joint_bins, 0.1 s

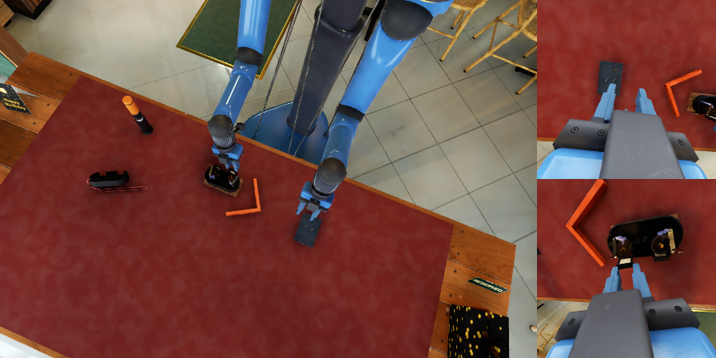R joints -21 13 92 11 -96 8, 505 -4 99, 8 23 -97, 28 -94 -20, 24. L joints 13 4 117 0 -99 -1, 507 311 177, 36 7 -93, 20 -98 0, 38. Torso joints 706. Base. Camera 784 273 1154, -29 -13 -95, -59 80 7

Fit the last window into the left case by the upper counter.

128 128 127 128 129 129 1 128 128 128 128 128 128 104 128 128 128 128
